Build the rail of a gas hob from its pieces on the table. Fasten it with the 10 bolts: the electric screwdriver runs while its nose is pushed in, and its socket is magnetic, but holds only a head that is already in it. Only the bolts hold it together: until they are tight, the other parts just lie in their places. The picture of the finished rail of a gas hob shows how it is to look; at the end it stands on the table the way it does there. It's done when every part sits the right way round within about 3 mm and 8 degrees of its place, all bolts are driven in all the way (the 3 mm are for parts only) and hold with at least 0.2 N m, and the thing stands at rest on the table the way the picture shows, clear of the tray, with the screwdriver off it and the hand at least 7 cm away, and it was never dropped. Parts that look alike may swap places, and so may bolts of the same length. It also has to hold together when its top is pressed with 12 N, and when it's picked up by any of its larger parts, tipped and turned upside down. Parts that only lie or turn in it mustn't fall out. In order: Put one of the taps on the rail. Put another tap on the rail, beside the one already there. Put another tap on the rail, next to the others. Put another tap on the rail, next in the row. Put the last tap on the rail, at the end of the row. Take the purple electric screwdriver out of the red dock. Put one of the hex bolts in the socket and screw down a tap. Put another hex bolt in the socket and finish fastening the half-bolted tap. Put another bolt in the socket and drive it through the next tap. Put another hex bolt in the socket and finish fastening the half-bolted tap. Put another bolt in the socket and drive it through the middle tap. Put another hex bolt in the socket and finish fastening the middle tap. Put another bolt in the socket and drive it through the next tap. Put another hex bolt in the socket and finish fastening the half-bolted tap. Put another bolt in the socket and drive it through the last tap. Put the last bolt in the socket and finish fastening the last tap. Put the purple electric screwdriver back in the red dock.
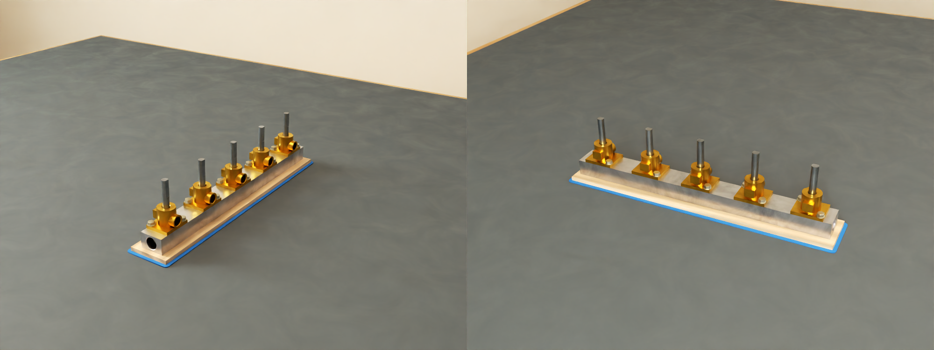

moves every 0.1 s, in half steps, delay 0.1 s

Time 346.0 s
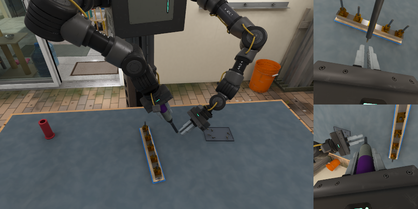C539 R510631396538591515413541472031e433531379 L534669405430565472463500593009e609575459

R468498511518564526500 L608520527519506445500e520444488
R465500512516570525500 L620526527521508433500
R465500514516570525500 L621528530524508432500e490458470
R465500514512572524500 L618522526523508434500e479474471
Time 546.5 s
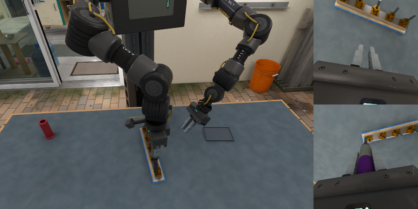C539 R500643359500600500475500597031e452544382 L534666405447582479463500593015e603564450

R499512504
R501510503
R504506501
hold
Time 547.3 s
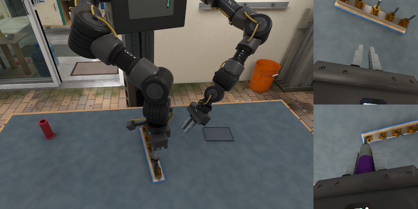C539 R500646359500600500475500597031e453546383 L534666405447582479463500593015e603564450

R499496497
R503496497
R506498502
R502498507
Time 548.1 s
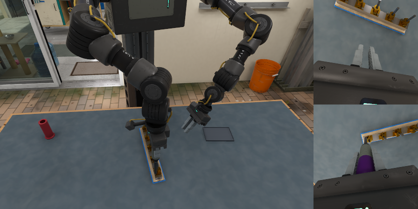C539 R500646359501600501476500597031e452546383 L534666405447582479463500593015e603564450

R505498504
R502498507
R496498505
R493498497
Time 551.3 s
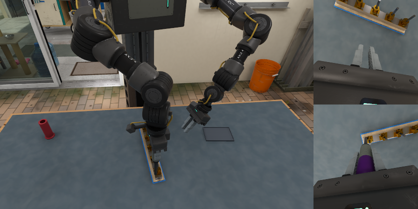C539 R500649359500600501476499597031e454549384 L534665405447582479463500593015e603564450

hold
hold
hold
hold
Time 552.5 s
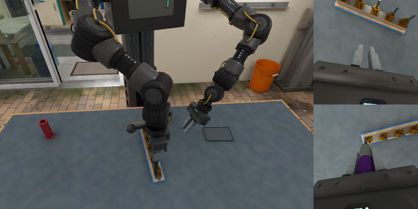C539 R500650359500600501476499597031e454549384 L534665405447582479463500593015e603564450

hold
hold
hold
hold
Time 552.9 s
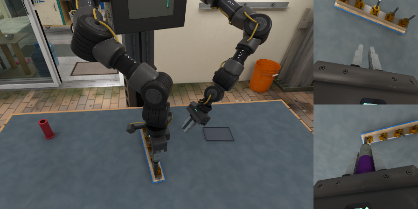C539 R500650359500600500476500597031e454549384 L534665405447582479463500593015e603564450

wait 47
R498496499
R498480499
R497456497e485464488
R496430494
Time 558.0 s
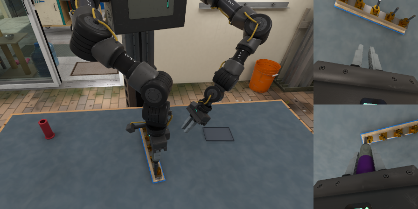C539 R500648359500600501476499597031e452546383 L534666405447582479463499593015e603564450

R475422503
R445432515500498500500
R418454528
R401474539500498500500
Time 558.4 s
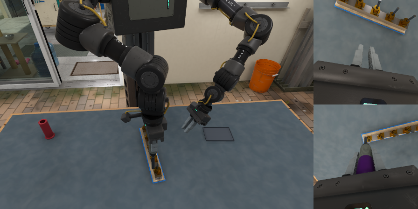C539 R496635360500600500475500597031e445538380 L534665405447582479463500593015e603564450

R397488546502498501500e391482494
R396490548502498501500 Le500500500
R396488548502498501500
R396484548500496500500
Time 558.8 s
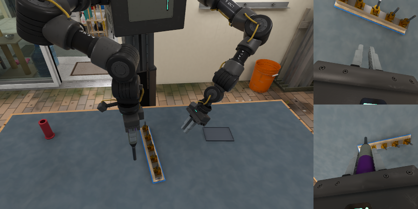C539 R473631369500600500474500597031e418533379 L534665405447582479463499593015e603563450

R391490550
R391488548
R395490545502498501500
R397490544
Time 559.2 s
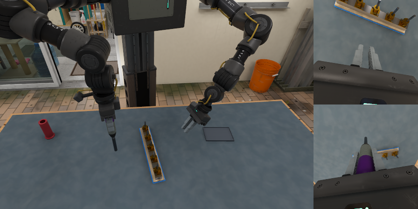C539 R455629377501600500472500596031e401532382 L534666405447582479463500593015e603564450

R397488546501498503500
R397488546499498502500
R398488547
R397490546500498500500
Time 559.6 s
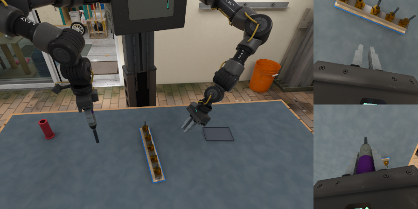C539 R434628386500600500471500596031e381531391 L534666405447582479463499593015e603564450

R394490547502496501500
R394490547
R396488548
R394488547500498500500
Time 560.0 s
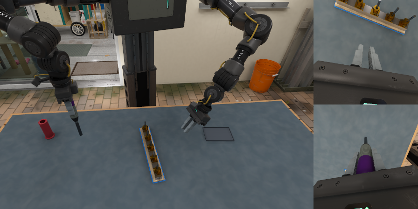C539 R411626396500600500469500595031e356532412 L534666405447582479463500593015e603564450

R394488547
R397490546499498502500
R399490545499498502500
R397490544
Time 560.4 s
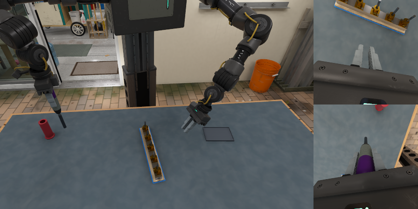C539 R391624405500600500467500595031e341535437 L534665405447582479463500593015e603564450

R400490543500498500500e462502620
R407490541500498500500e474482601
R417490537e484468582
R433492530499498502500e489470562 Le504504500
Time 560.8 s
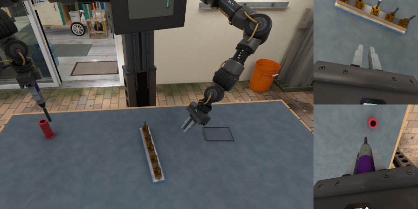C539 R373622412501600500466500594031e335534454 L534665405447582479463500593015e603563450

R451492522
R466494517e497482531
R482492508
hold
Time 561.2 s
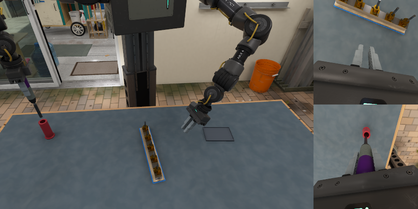C539 R362621417500600500465500594031e334530465 L534665405447582479463500593015e603564451

hold
R500498500
hold
hold
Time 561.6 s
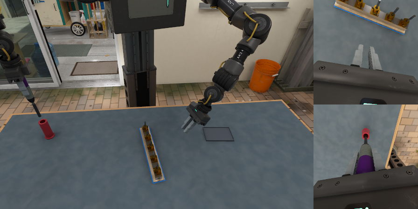C539 R361621417500600500465500594031e334528465 L534666405447582479463500593015e603564451

hold
hold
hold
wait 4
R500510500
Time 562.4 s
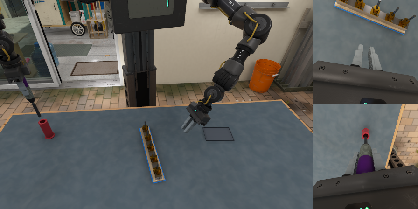C539 R361621417500600500465500594031e334528465 L534666405447582479463500593015e603564451

R500528500
R500554500
R500574500
R499584502
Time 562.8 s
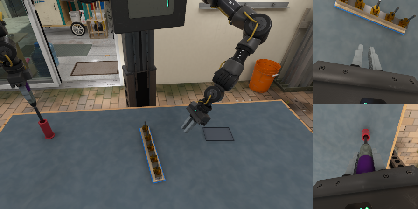C539 R361631417500600500465500594031e334530461 L534665405447582479463500593015e603563451

R499582502
R501570503
R500556500500500500500
R500538500
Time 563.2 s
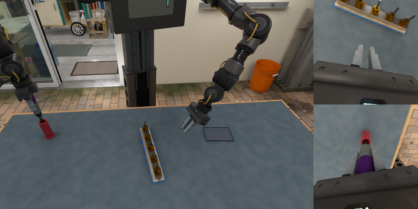C539 R361646417500600500465500594031e336532452 L534666405447582479463500593015e603563451

R502526501
R502520501
R502518501
R501516503e507498477
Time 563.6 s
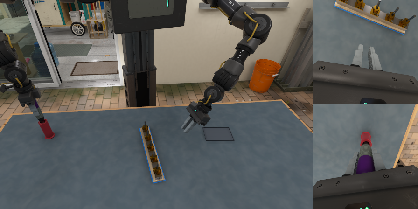C539 R361651417500600501465499594031e337533447 L534666405447582479463500593015e603563451

R502514501
hold
R500502500
hold
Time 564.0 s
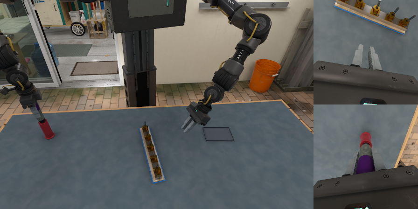C539 R361653417500600501465499594031e338533444 L534666405447582479463500593015e602563451

hold
hold
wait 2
R502500501
R502502501
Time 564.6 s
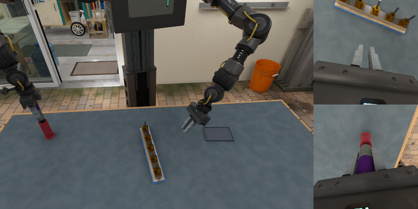C539 R361654417500600501465499594031e338533444 L534666405447582479463500593015e602563451

R500504500
R500506500500500500521
R500506500
hold
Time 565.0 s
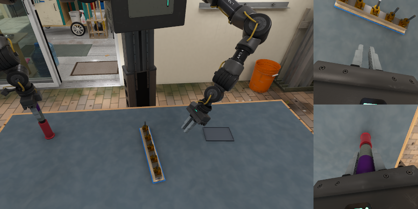C539 R361655417500600501465499594031e338533443 L534666405447582479463500593015e602563451

hold
hold
hold
R502498501
R502488501
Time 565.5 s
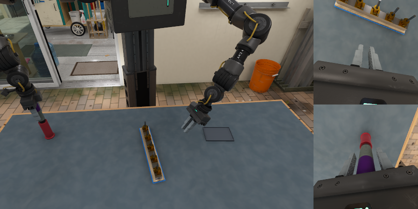C539 R361655417500600501465499594052e339533443 L534666405447582479463500593015e602563451

R500474500e494488515
R500452500
R499434502
R499422502
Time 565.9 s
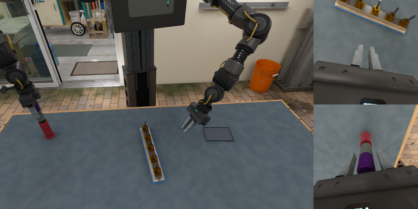C539 R361650417500600501465499594052e337531446 L534665405447582479463500593015e602563451

R501418503
R502424501
R501436498
R501454498
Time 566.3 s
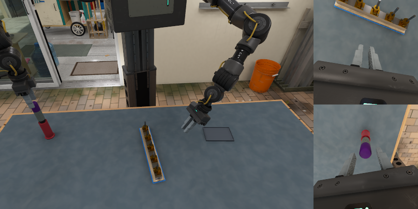C539 R361633417500600500465500594052e335526458 L534666405447582479463500593015e602563451

R500468500
R500482500
hold
hold
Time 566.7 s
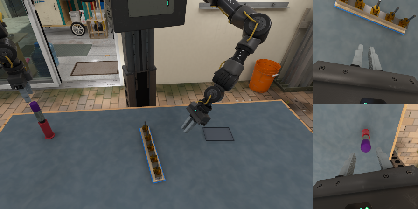C539 R361628417500600501465500594052e334525460 L534666405447582479463500593015e602563451

hold
hold
hold
hold
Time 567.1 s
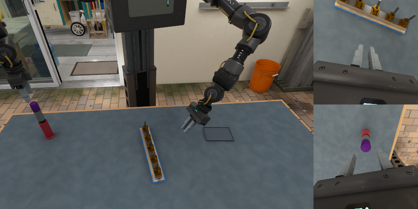C539 R361628417500600501465499594052e334525460 L534666405447582479463500593015e602563451

hold
hold
hold
hold
